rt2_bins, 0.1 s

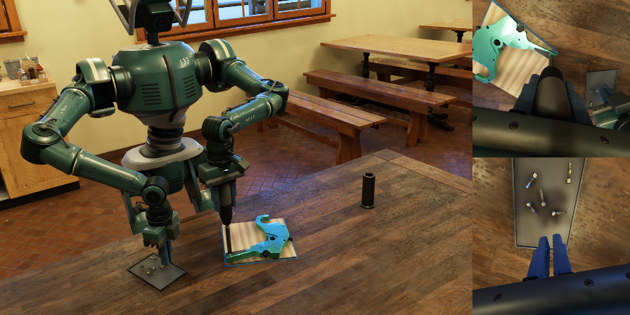R 444 -189 51, 0 0 -100, -63 78 0, 7. L 499 -26 191, 0 0 -100, 0 -100 0, 36. Base. Camera 1383 -445 740, -81 43 -39, 49 87 -7

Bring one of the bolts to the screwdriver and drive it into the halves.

0 128 128 128 128 128 128 235 128 128 128 128 128 128 254 128 128 128
